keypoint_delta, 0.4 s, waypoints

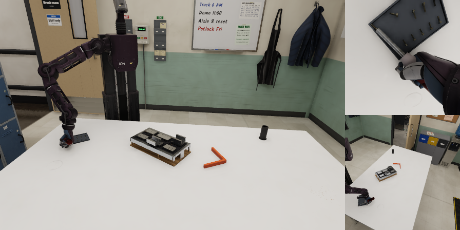R -614 655 989, -56 56 -61, 51 81 29, 0, tips 31 55 86, 16 28 62, 4 27 62, -7 23 59, -18 23 58. Base. Camera 671, 1 41 91, 100 -2 0

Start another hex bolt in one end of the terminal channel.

R502506501490485500488487498t497503498i502510483m500510485r499512483l499512479 B500500500
